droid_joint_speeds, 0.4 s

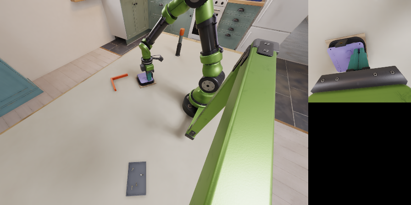R joints 5 25 4 115 -17 50 -69, 365 -12 808, -5 -1 -100, -84 55 4, 5. Camera 21 439 1297, 33 -49 -81, -83 -56 0

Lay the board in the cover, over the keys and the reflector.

[-0.10, -0.04, -0.05, 0.03, -0.09, -0.03, 0.15, 1.00]
